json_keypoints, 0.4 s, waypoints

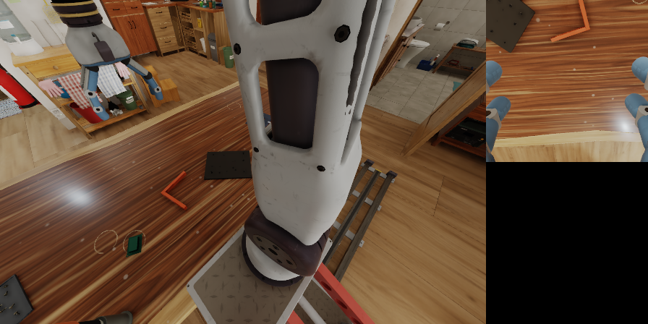R 733 69 1164, 0 0 -100, 6 100 0, 112, tips 18 -64 147, 18 64 147, -18 64 147, -18 -64 147. Base. Head -45 50. Camera 266 136 1376, 45 -45 -77, -71 -71 0
{"arm": {"points": [733.4, 69.1, 1284.0, 729.4, 2.5, 1164.3, 737.1, 134.7, 1163.7], "thumb": [18.4, -64.2, 146.9], "index": [18.4, 64.3, 147.0], "middle": [-18.4, 64.3, 147.0], "ring": [-18.4, -64.2, 147.1]}, "base": [0.0, 0.0, 0.000], "head": [-0.785, 0.873]}

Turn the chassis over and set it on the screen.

{"arm": {"points": [703.9, -15.7, 1254.0, 682.8, -65.3, 1134.0, 727.1, 32.7, 1134.0], "thumb": [18.4, -53.8, 147.0], "index": [18.4, 48.0, 147.0], "middle": [-18.4, 48.0, 147.0], "ring": [-18.4, -48.0, 147.0]}, "base": [0.3, 0.5, 0.000], "head": [-0.784, 0.873]}
